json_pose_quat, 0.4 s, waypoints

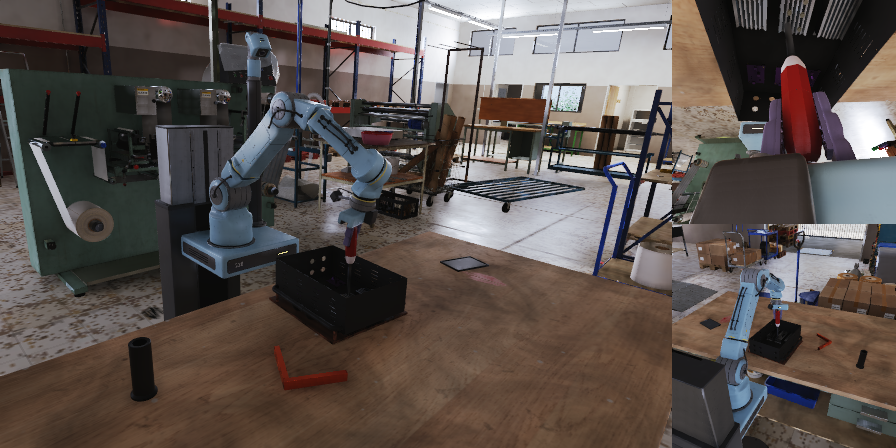R 607 36 206, -20 -5 -98, 25 -97 0, 27. Base. Camera 1338 -778 559, -67 69 -28, 70 71 4
{"arm": {"position": [0.607, 0.036, 0.206], "rotation": [0.014, 0.986, 0.127, -0.103], "gripper": 0.027}, "base": [0.000, 0.000, 0.000]}

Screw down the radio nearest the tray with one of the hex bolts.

{"arm": {"position": [0.607, 0.036, 0.204], "rotation": [0.013, 0.986, 0.127, -0.104], "gripper": 0.000}}
